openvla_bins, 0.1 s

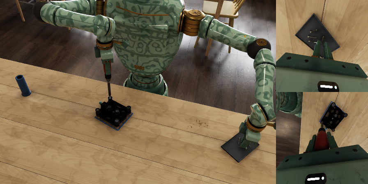R -136 -103 1064, -2 71 71, 22 69 -69, 34. L 457 221 1032, -2 71 71, -30 67 -68, 12. Base. Camera 917, 2 -71 -71

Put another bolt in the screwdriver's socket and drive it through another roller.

128 129 130 128 128 128 0 128 128 128 128 128 128 26 128 128 128
